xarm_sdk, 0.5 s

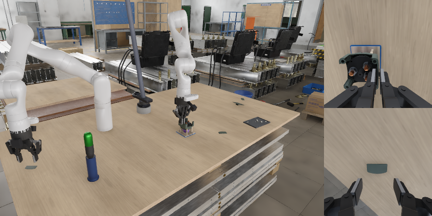R 214 -767 61, 0 0 -100, 62 79 -1, 57. L 403 -22 93, 1 -1 -100, -5 -100 0, 6. Camera 1218 -855 645, -71 59 -38, 64 77 1
right.set_servo_cartesian([214.0, -767.0, 61.4, -179.7, 0.0, 142.0])
right.set_gripper_position(569)
left.set_servo_cartesian([403.1, -21.7, 92.9, 179.7, -0.4, -2.8])
left.set_gripper_position(62)

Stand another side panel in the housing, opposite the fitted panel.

right.set_servo_cartesian([208.4, -765.8, 21.7, -179.8, -0.2, 142.0])
left.set_servo_cartesian([403.0, -21.7, 92.9, 179.6, -0.4, -2.9])
left.set_gripper_position(81)
